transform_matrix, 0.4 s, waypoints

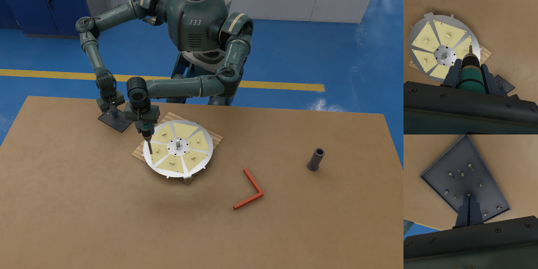R 464 -160 15, 1 0 -100, 93 -38 0, 2. L 566 147 231, 0 0 -100, 42 -91 0, 36. Base. Camera 1065 728 1173, -50 -34 -80, -56 83 0
right matrix: 0.378 0.926 0.005 0.464 0.926 -0.378 0.000 -0.160 0.002 0.005 -1.000 0.015; gripper: 0.002
left matrix: 0.907 0.421 0.000 0.566 0.421 -0.907 0.004 0.147 0.002 -0.004 -1.000 0.231; gripper: 0.036
base: 0.000 0.000 0.000

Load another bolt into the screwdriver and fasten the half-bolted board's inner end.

right matrix: 0.366 0.931 0.001 0.463 0.930 -0.366 0.038 -0.156 0.036 -0.013 -0.999 0.034; gripper: 0.000
left matrix: 0.907 0.421 0.000 0.566 0.421 -0.907 0.004 0.147 0.002 -0.004 -1.000 0.232; gripper: 0.022
